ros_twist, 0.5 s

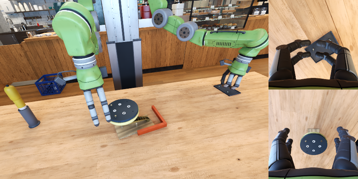R 613 -148 165, 0 0 -100, -97 -26 0, 126, tips 18 -74 146, 18 74 147, -18 74 147, -18 -74 147. L 441 514 39, -7 -19 -98, -86 51 -3, 12, tips 18 14 131, 18 -14 131, -18 -14 131, -18 14 131. Base. Camera 971 -53 437, -84 8 -53, 14 99 -7

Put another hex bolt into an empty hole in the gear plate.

right_twist: {linear: {x: 0.000, y: -0.001, z: 0.000}, angular: {x: 0.00, y: 0.00, z: 0.00}}
right_gripper: {position: 0.126}
right_thumb: {thumb_x: 0.000, thumb_y: 0.000, thumb_z: 0.000}
right_index: {index_x: 0.000, index_y: 0.000, index_z: 0.000}
right_middle: {middle_x: 0.000, middle_y: 0.000, middle_z: 0.000}
right_ring: {ring_x: 0.000, ring_y: 0.000, ring_z: 0.000}
left_twist: {linear: {x: -0.001, y: 0.001, z: -0.005}, angular: {x: 0.00, y: 0.00, z: 0.00}}
left_gripper: {position: 0.011}
left_thumb: {thumb_x: 0.000, thumb_y: 0.000, thumb_z: 0.000}
left_index: {index_x: 0.000, index_y: 0.000, index_z: 0.000}
left_middle: {middle_x: 0.000, middle_y: 0.000, middle_z: 0.000}
left_ring: {ring_x: 0.000, ring_y: 0.000, ring_z: 0.000}
cmd_vel: {linear: {x: 0.000, y: 0.000}, angular: {z: 0.000}}
